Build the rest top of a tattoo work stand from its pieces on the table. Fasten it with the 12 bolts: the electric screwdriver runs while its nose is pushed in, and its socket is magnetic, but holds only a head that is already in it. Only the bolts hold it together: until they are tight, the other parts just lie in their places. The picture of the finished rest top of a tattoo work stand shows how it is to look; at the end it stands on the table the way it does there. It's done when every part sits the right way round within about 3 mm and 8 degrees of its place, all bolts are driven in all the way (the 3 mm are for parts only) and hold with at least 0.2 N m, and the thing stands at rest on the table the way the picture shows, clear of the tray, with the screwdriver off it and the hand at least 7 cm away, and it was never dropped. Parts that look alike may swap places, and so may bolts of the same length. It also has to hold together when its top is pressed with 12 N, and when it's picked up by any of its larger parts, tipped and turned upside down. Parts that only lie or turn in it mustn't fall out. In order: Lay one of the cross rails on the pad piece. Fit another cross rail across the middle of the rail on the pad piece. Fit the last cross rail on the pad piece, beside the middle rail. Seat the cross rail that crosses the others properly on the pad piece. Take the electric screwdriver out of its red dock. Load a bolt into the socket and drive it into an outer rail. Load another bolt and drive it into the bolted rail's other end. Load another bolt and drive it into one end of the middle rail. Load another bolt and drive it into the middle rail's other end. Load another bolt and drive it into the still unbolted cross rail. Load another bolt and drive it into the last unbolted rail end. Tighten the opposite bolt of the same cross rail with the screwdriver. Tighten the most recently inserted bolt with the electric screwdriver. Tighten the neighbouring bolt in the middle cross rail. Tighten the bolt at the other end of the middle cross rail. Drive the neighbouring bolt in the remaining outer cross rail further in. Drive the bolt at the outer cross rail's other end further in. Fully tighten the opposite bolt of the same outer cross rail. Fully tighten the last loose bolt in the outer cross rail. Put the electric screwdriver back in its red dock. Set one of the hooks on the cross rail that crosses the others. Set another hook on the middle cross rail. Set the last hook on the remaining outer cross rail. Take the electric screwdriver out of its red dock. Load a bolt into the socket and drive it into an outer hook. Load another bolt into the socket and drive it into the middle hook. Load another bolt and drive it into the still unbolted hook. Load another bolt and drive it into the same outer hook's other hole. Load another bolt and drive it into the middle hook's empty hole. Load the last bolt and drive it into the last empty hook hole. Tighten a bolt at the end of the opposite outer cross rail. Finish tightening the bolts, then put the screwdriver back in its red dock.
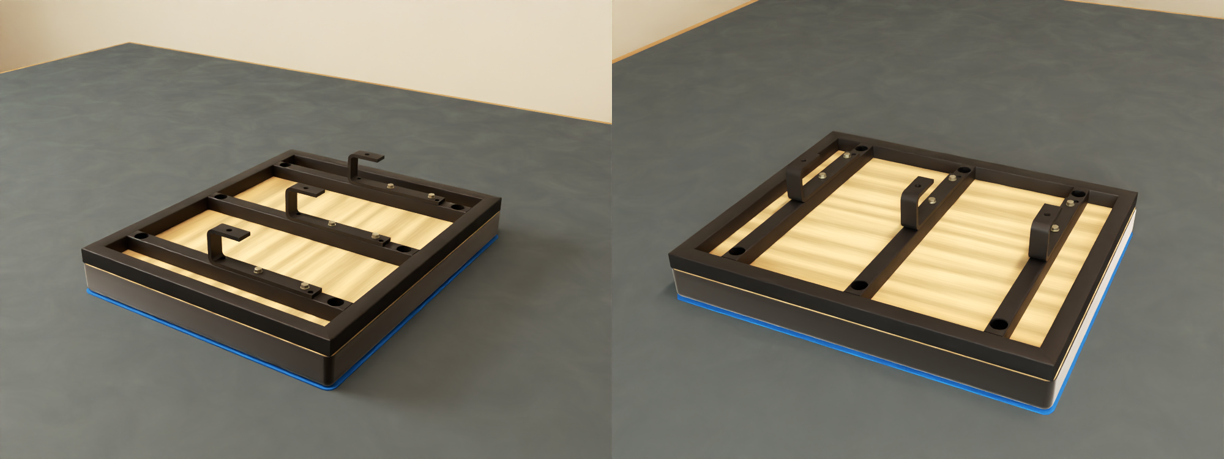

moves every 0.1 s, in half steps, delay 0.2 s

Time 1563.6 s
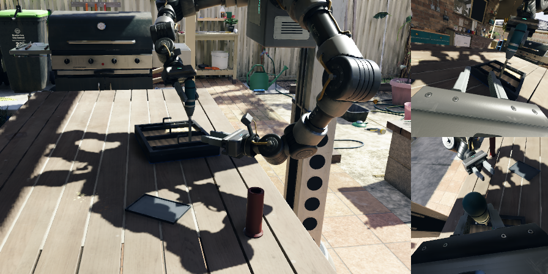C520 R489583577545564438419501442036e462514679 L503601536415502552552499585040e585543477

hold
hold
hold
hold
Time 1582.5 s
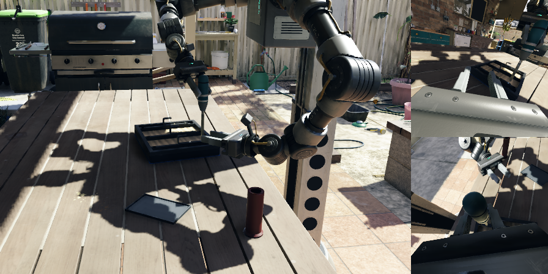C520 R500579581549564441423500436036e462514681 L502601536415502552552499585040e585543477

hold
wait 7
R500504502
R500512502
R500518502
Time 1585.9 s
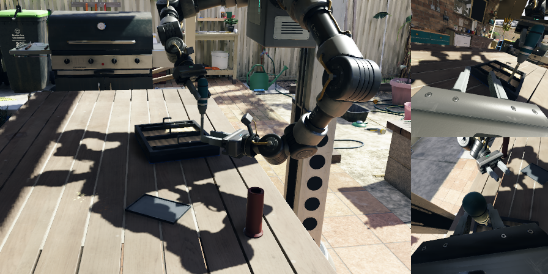C520 R500582581549564441423500436036e463516682 L503601536415502552552499585040e585543477

R500498500502494500500
R500494500502488500500
R500492502500488500500
hold
hold
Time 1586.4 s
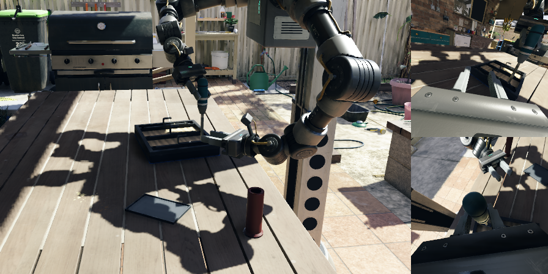C520 R500582581552564444426500432036e462515680 L503601536415502552552499585040e585543477

hold
hold
hold
R500506500
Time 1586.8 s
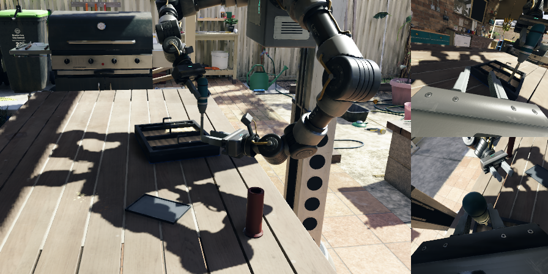C520 R500582581553564444427500431036e462514679 L503601536415502552552499585040e585543477

R502518500
R502512500500502500500
R500496502
R500488500
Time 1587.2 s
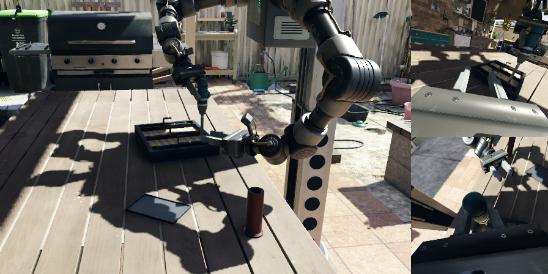C520 R500583581552564444427500432036e463515679 L503601536415502552552499585040e585543477

R498492500502502500500
hold
R500496502500502500500
hold
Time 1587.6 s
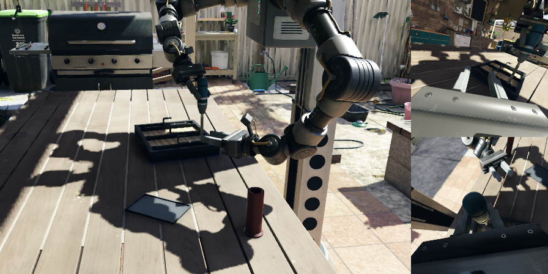C520 R500582581552565444426500433036e462514679 L502601536415502552552499585040e585543477

hold
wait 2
R500500500
R500510500
R500518502
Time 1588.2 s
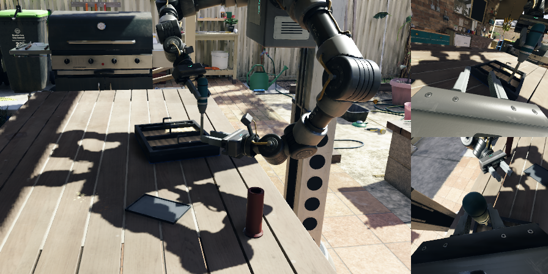C520 R500582581551564443426500433036e462514680 L503601536415502552552499585040e585543477

R500506502500502498500
R500488502500504500500
R500498500500500500500
hold
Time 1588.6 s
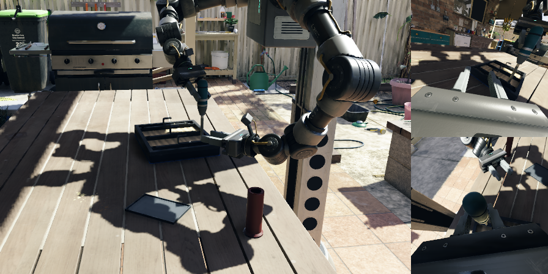C520 R500583581551564443425500433036e463515680 L503601536415502552552499585040e585543477

hold
hold
hold
hold
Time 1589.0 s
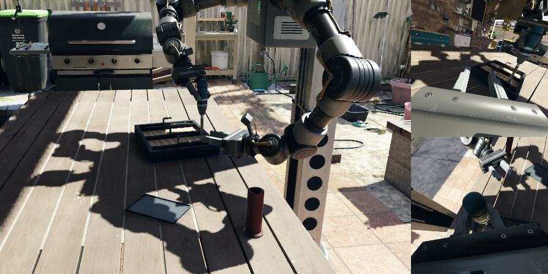C520 R500583581552564443426500433036e463515680 L503601536415502552552499585040e585543477

hold
R500494502500498500500
R500490502500496500500
hold
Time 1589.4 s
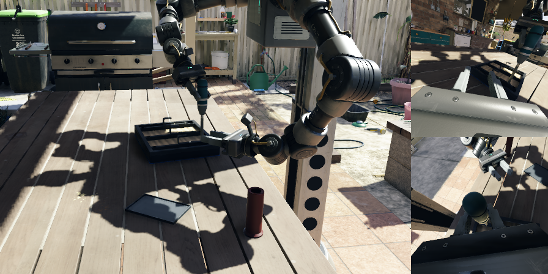C520 R500583581552564443426500433036e463515680 L503601536415502552552499585040e585543477

R500492500
hold
hold
hold
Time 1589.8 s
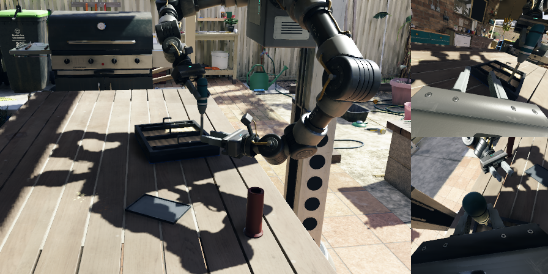C520 R500582581552564444427500432036e462514679 L503601536415502552552499585040e585543477

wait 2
R500502502
R500512502
R500516502500502500500
R500500500
R500486500500502500500
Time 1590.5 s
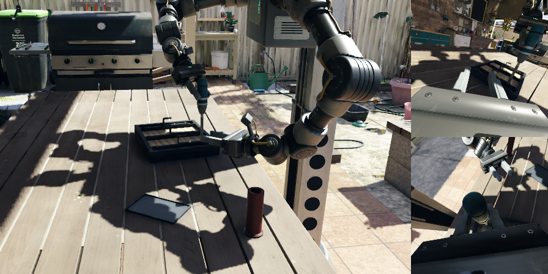C520 R500583581553564444427500432036e463515679 L503601536415502552552499585040e585543477

R500486500500502500500
hold
hold
hold
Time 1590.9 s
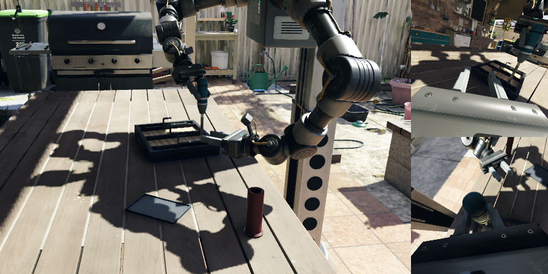C520 R500582581552564443426500433036e462514680 L502601536415502552552499585040e585543477

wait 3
R500504502
R500516502500502500500
R500518502
R500500500500502500500
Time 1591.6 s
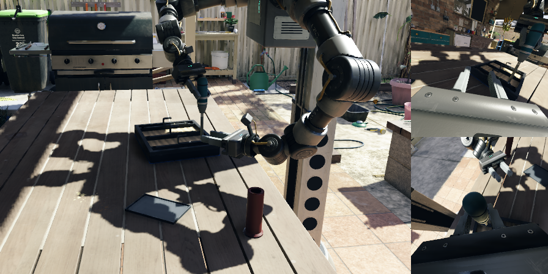C520 R500582581552564443426500433036e462515680 L503601536415502552552499585040e585543477

R500486500500502500500
R500502500500500500500
hold
hold
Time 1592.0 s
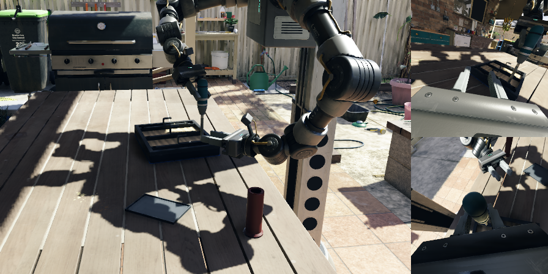C520 R500583581551564442425500434036e463515680 L503601536415502552552499585040e585543477

hold
hold
R500502500
R500492500500498500500
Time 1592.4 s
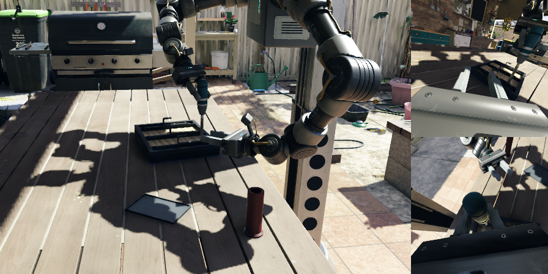C520 R500583581551564443426500433036e463516680 L503601536415502552552499585040e585543477

R500478502500496500500
R500476502
R500484502
hold
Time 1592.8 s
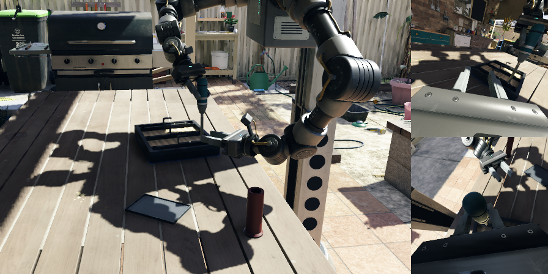C520 R500580581552564444427500432036e462513680 L502601536415502552552499585040e585543477

hold
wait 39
R500502500
R500512500
R500516500
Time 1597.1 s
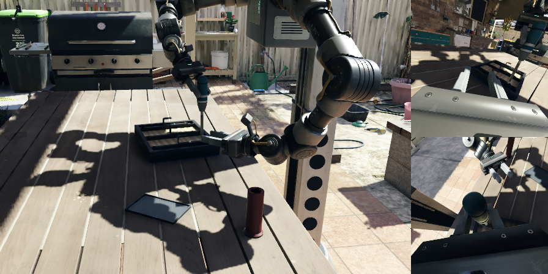C520 R500580581552564444427500432036e462513680 L503601536415502552552499585040e585543477

R500514502
R500506500
hold
hold
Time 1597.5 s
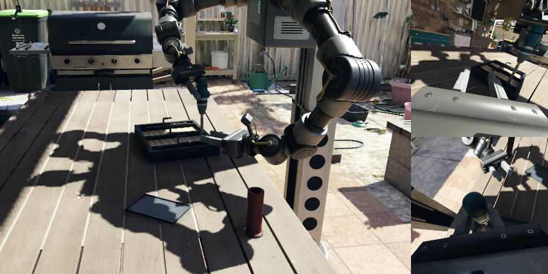C520 R500583581553564444427500432036e463515679 L503601536415502552552499585040e585543477

hold
hold
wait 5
R500500502500496500500
R500496502500490500500
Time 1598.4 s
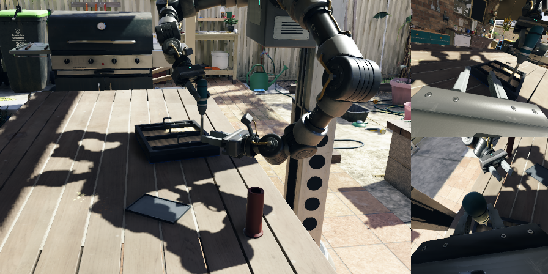C520 R500583581553564444427500432036e463515679 L503601536415502552552499585040e585543477

R500494502500486500500
R502492500
hold
hold
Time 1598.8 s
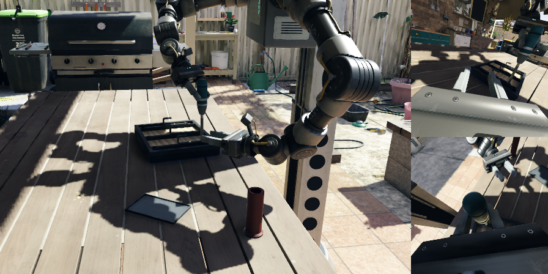C520 R500583581556564448432501427036e462514677 L502601536415502552552499585040e585543477

hold
hold
R498504500
R498516500
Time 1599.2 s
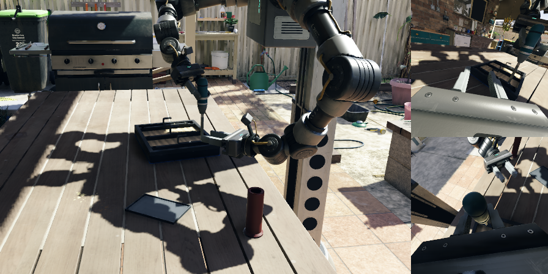C520 R500582581556564448432500427036e462513677 L503601536415502552552499585040e585543477

R500516502
R500500502
R500490500500502500500
R498502500500502500500
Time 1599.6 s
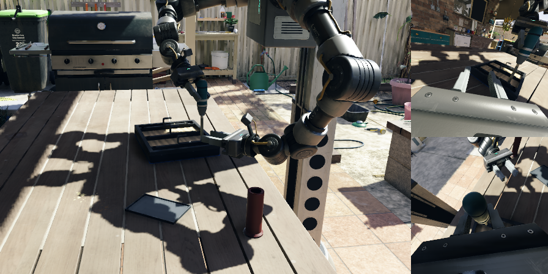C520 R500583581557564448432500426036e462514676 L503601536415502552552499585040e585543477

R500504500
hold
hold
R500502500500500500500
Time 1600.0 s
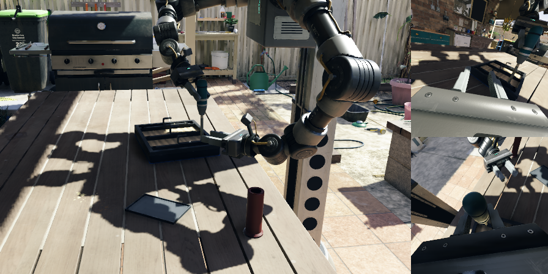C520 R500583581556564448432500427036e462514677 L503601536415502552552499585040e585543477

hold
R500498500
R500492502
hold
hold
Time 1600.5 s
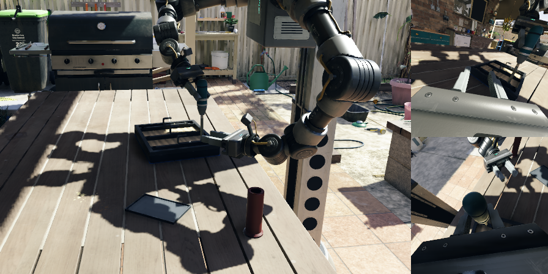C520 R500583581557564448432501427036e462514677 L503601536415502552552499585040e585543477

hold
R500496500
hold
hold
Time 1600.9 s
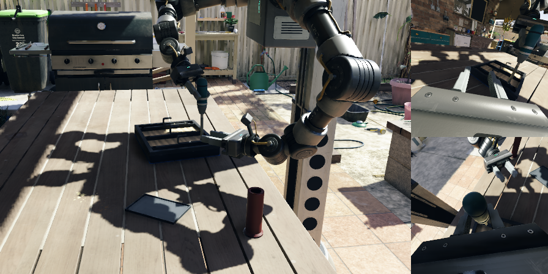C520 R500582581556564448432500427036e462513677 L503601536415502552552499585040e585543477

hold
R500500502
R500508500
R500520500
R500510500500502500500
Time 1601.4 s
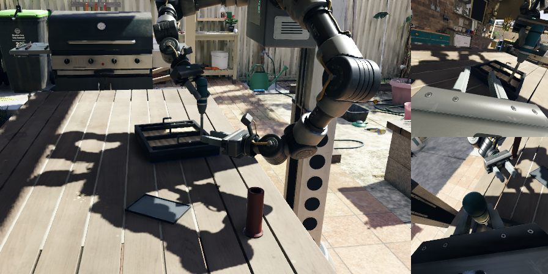C520 R500582581556564448432500427036e462514677 L503601536415502552552499585040e585543477

R500492500
R500498500500500500500
hold
hold
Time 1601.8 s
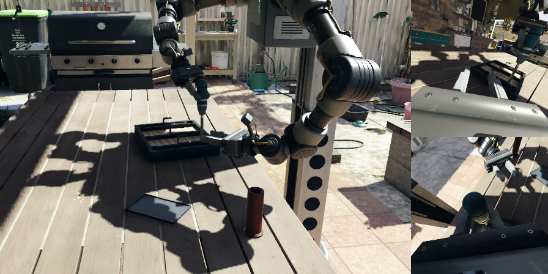C520 R500583581556564447431501427036e462514677 L503601536415502552552499585040e585543477

hold
hold
hold
hold
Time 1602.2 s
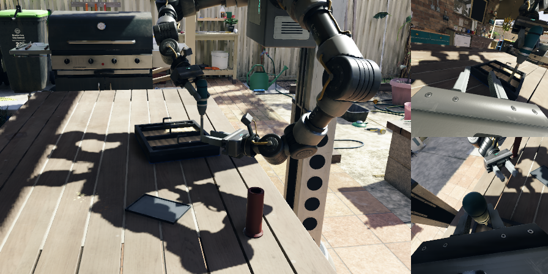C520 R500583581557564448432501427036e462514676 L503601536415502552552499585040e585543477

R500498500
R500492500500502500500
hold
hold
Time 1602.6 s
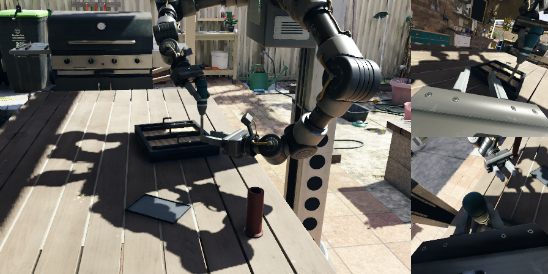C520 R500583581557564448432501427036e462514676 L503601536415502552552499585040e585543477

R498494502
hold
hold
hold
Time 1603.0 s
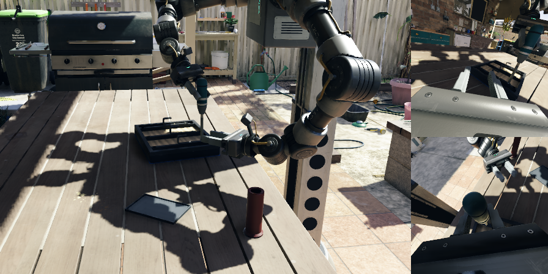C520 R500582581556564447431501427036e462513677 L503601536415502552552499585040e585543477

hold
R502500500
R502510500
R502518500
R500506500498502500500
R498490500
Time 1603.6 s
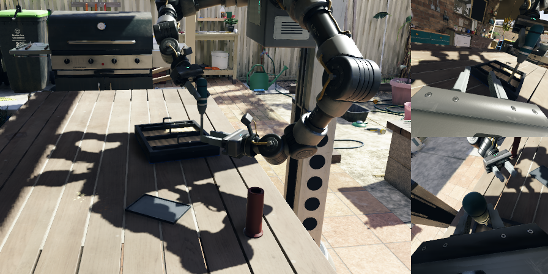C520 R500583581556564448431501427036e463514676 L503601536415502552552499585040e585543477

R500500500500500500500
R500504500
hold
hold
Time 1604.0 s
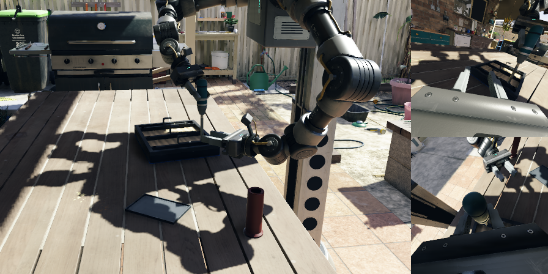C520 R500583581557564448432501427036e462514676 L503601536415502552552499585040e585543477

hold
R500500500
R500490500
R500482500500502500500
R500480500
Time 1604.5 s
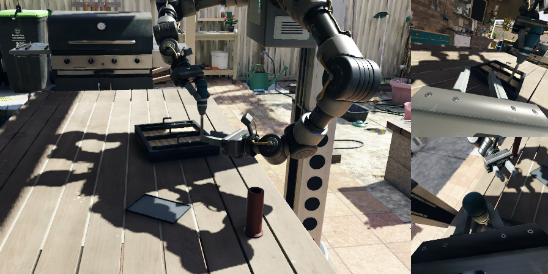C520 R500583581557564448432501427036e462514676 L503601536415502552552499585040e585543477

R500488502
hold
hold
hold
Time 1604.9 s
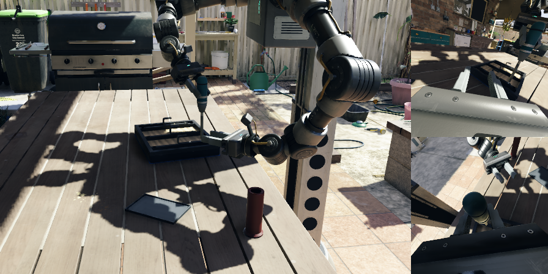C520 R500580581556564447431501427036e462513677 L503601536415502552552499585040e585543477

hold
hold
hold
hold
hold
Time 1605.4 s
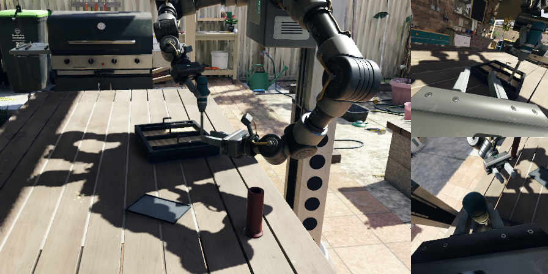C520 R500581581556564447431501427036e462513677 L503601536415502552552499585040e585543477

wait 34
R500494500
R500486500
R500472502
R500458504
R498452518500508500500
R496456537500520502500
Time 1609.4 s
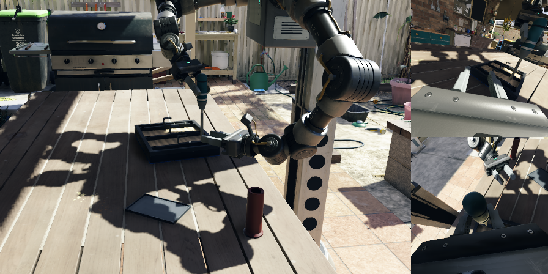C520 R500576581556564447431501428036e462510678 L503601536415502552552499585040e585543477

R495472565502536502500
R491486587500550502500
R490498600500556500500
R492502597498552498500
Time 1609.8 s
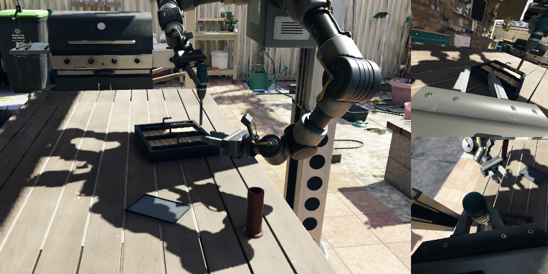C520 R498570592542566437417500445036e462509696 L503601536415502552552499585040e585543477

R494514575498540498500
R497528547498526498500e529530565
R500542520
R498544504500504500500
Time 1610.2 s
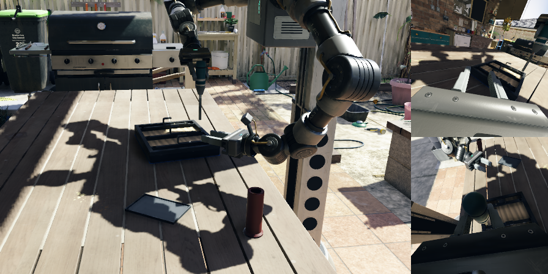C520 R497573607522564427404500471036e469515718 L503601536415502552552500585040e585543477

R500538500
R500526500
R502512502
hold
